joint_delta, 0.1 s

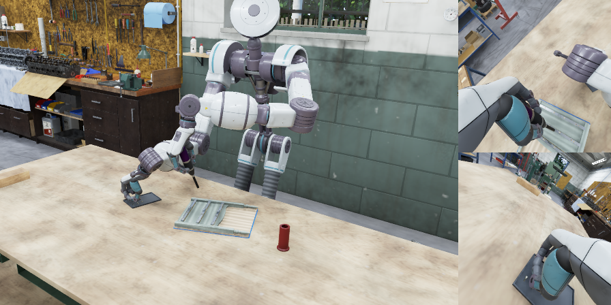R joints 47 -2 -12 71 -33 -109 96, 753 -213 772, 0 0 -100, -7 -100 0, 0, tips 24 50 132, 28 66 135, 9 54 86. L joints 89 33 -73 90 68 -89 41, 728 95 1011, -44 11 -89, -87 19 45, 23, tips 21 -30 153, 35 -72 154, 7 -74 154. Torso joints 525. Base. Camera 1921 1086 1608, -79 -52 -33, -56 83 3

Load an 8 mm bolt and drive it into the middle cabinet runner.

R499503484511493490478500t500501499i500498499m500500500 L500500500500500499500486t503465488i495518493m500518491 B500500500
